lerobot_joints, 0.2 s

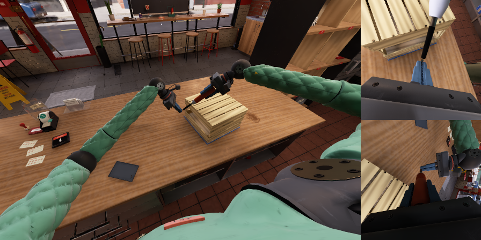R joints 34 82 -37 122 -72 53 -127, 644 -378 1099, 29 65 -70, 30 64 71, 30. L joints 52 7 -58 89 76 -86 132, 704 -252 975, -25 -53 -81, -90 43 0, 2. Torso joints 763. Base. Head -21 46. Camera 138 -37 1523, 64 -25 -73, -36 -93 0
{"right_j1.pos": 33.9, "right_j2.pos": 81.7, "right_j3.pos": -36.9, "right_j4.pos": 121.8, "right_j5.pos": -71.9, "right_j6.pos": 53.0, "right_j7.pos": -127.2, "right_grip.pos": 28, "left_j1.pos": 52.2, "left_j2.pos": 7.1, "left_j3.pos": -57.7, "left_j4.pos": 89.5, "left_j5.pos": 76.1, "left_j6.pos": -86.5, "left_j7.pos": 132.4, "left_grip.pos": 2, "t1.pos": 763.0, "forward.pos": 0.0, "left.pos": 0.0, "turn_left.pos": 0.0, "pan.pos": -21.2, "tilt.pos": 45.9}

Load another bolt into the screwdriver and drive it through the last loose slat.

{"right_j1.pos": 33.8, "right_j2.pos": 81.7, "right_j3.pos": -36.8, "right_j4.pos": 121.8, "right_j5.pos": -71.6, "right_j6.pos": 52.8, "right_j7.pos": -127.4, "right_grip.pos": 19, "left_j1.pos": 52.4, "left_j2.pos": 6.8, "left_j3.pos": -57.7, "left_j4.pos": 89.6, "left_j5.pos": 76.1, "left_j6.pos": -86.6, "left_j7.pos": 132.7, "left_grip.pos": 0, "t1.pos": 763.1, "forward.pos": 0.0, "left.pos": 0.0, "turn_left.pos": 0.0, "pan.pos": -21.2, "tilt.pos": 45.9}
